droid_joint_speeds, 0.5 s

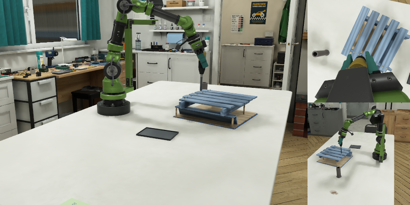R joints -28 7 0 103 -16 52 -9, 408 210 240, 38 17 -91, 41 -91 1, 41. Camera 847 -1303 430, -42 88 -24, 90 43 0

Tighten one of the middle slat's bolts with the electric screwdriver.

[0.02, -0.03, -0.01, 0.04, 0.02, -0.01, -0.04, 0.79]
